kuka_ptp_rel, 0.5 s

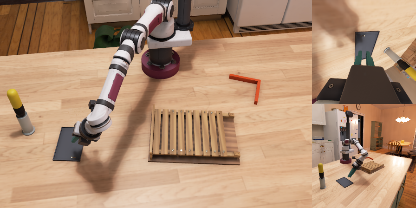R joints 26 73 40 -61 95 -34, 414 -348 61, -38 -41 -83, -9 -88 47, 12. Camera 1131 -171 995, -67 9 -74, 13 99 0

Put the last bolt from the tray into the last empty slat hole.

PTP_REL {A1 2.67, A2 2.54, A3 -8.92, A4 4.59, A5 4.53, A6 10.21}
